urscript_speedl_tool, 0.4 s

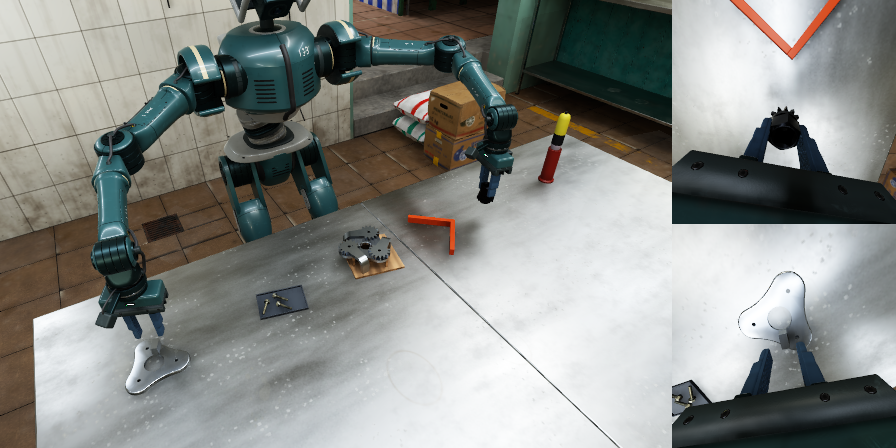R -408 733 593, 0 100 0, -99 0 -12, 34. L 401 704 1043, 0 100 -3, -26 3 96, 35. Base. Camera 806, -2 62 79, 100 3 0

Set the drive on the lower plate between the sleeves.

speedl(in_tool([0.000, 0.000, 0.000, 0.00, 0.00, 0.00]), a=5) # right
rq_move(175) # right
speedl(in_tool([0.221, -0.033, -0.027, 0.07, 0.05, -0.28]), a=5) # left
rq_move(254) # left
set_base([0.000, 0.000, 0.000])
